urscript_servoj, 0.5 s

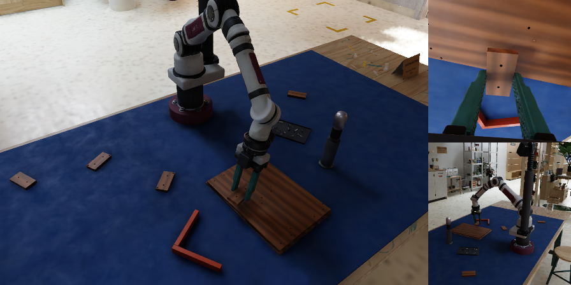R joints 7 49 84 -35 52 71, 480 -120 63, 5 -26 -96, 97 22 -1, 36. Camera 923 -510 741, -63 42 -65, 55 83 1
servoj([0.1208, 0.8514, 1.4640, -0.6068, 0.9093, 1.2430])
rq_move(142)

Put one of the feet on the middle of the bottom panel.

servoj([-0.0102, 0.9564, 1.3284, -0.6084, 1.0188, 1.4458])
rq_move(254)
